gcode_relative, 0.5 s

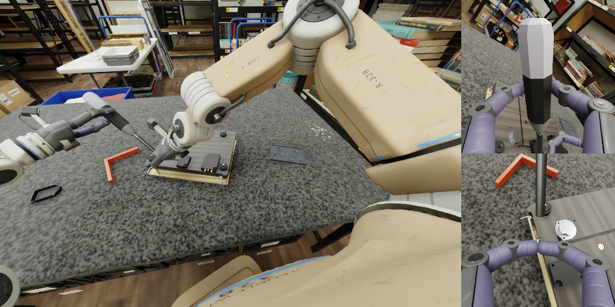R 512 -14 886, 57 38 -73, 57 -82 2, 0, tips 0 -7 130, 0 6 130. L 624 78 1006, 52 -85 -5, -56 -39 73, 25, tips 0 21 145, 0 -21 146. Base. Head -29 46. Camera 106 -39 1253, 61 -34 -72, -49 -87 0

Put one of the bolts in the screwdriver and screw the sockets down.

T1 G91 G1 X8.1 Y7.6 Z-7.1 A-0.3 B-0.1 C0.9 S0.0
T2 G91 G1 X0.0 Y0.0 Z0.0 A0.0 B0.0 C0.0 S10.6
